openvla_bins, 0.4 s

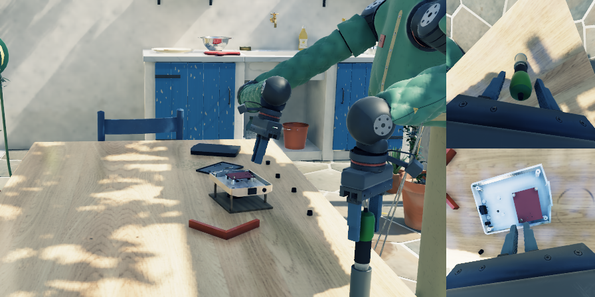R 100 31 1879, -27 96 10, -36 -20 91, 13. L 264 152 1194, -1 97 24, -68 17 -71, 60. Camera 593, 2 -97 -24

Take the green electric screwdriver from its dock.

128 128 128 128 128 128 30 128 135 130 128 128 128 138
